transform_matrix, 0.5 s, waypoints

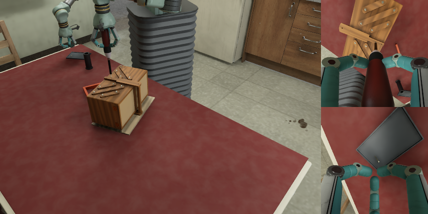R 593 -237 73, -3 -10 -99, 25 96 -10, 12, tips 0 -14 133, 12 7 133, -12 7 133. L 449 458 344, 0 3 -100, 99 17 1, 25, tips 0 23 132, 18 -9 131, -17 -8 131. Base. Camera 634 1547 835, -29 -74 -61, -93 37 -1
right matrix: -0.969 0.246 -0.026 0.593 0.247 0.964 -0.100 -0.237 0.000 -0.104 -0.995 0.073; gripper: 0.012; thumb: 0.000 -0.014 0.133; index: 0.012 0.007 0.133; middle: -0.012 0.007 0.133
left matrix: -0.167 0.986 0.001 0.449 0.985 0.167 0.030 0.458 0.029 0.006 -1.000 0.344; gripper: 0.025; thumb: 0.000 0.023 0.132; index: 0.018 -0.009 0.131; middle: -0.017 -0.008 0.131
base: 0.000 0.000 0.000

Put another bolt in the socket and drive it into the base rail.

right matrix: -0.969 0.246 -0.025 0.593 0.247 0.964 -0.100 -0.237 0.000 -0.103 -0.995 0.074; thumb: 0.000 -0.013 0.133
left matrix: -0.167 0.986 0.001 0.449 0.985 0.167 0.030 0.459 0.029 0.006 -1.000 0.339; gripper: 0.011; thumb: 0.000 0.008 0.121; index: 0.000 0.005 0.115; middle: -0.003 0.000 0.121
